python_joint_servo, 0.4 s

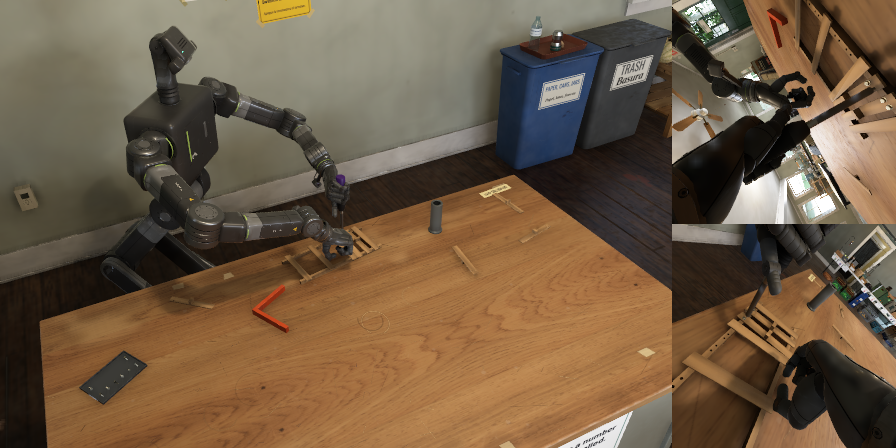R joints 80 38 -97 80 86 -37 -7, 570 -134 800, -1 0 -100, 66 75 0, 3, tips 17 34 106, 18 61 108, 6 43 74, -10 40 66, -21 39 60. L joints 55 33 -65 99 -146 22 123, 596 6 928, 95 -16 -27, 18 98 5, 0, tips 64 -96 79, 21 -33 79, 5 -28 67, -11 -27 63, -29 -45 74. Torso joints 272. Base. Camera 990 -1519 2001, -23 77 -59, 97 26 -5
right.servo_j([1.390, 0.659, -1.684, 1.393, 1.507, -0.643, -0.127])
right.gripper.move(0.003)
right.move_thumb(0.017, 0.034, 0.106)
right.move_index(0.018, 0.061, 0.108)
right.move_middle(0.006, 0.043, 0.074)
right.move_ring(-0.010, 0.040, 0.066)
right.move_little(-0.021, 0.039, 0.060)
left.servo_j([0.958, 0.567, -1.137, 1.722, -2.543, 0.392, 2.139])
left.gripper.move(0.000)
left.move_thumb(0.064, -0.096, 0.079)
left.move_index(0.021, -0.033, 0.079)
left.move_middle(0.005, -0.028, 0.067)
left.move_ring(-0.011, -0.027, 0.063)
left.move_little(-0.029, -0.045, 0.074)
torso.move(0.272)
base.move(0.000, 0.000, 0.000)

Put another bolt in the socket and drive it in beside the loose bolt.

right.gripper.move(0.002)
right.move_index(0.017, 0.061, 0.108)
right.move_little(-0.021, 0.040, 0.059)
left.servo_j([0.943, 0.576, -1.126, 1.736, -2.551, 0.390, 2.138])
left.move_thumb(0.064, -0.096, 0.080)
left.move_index(0.021, -0.033, 0.077)
left.move_middle(0.005, -0.029, 0.065)
left.move_ring(-0.011, -0.028, 0.061)
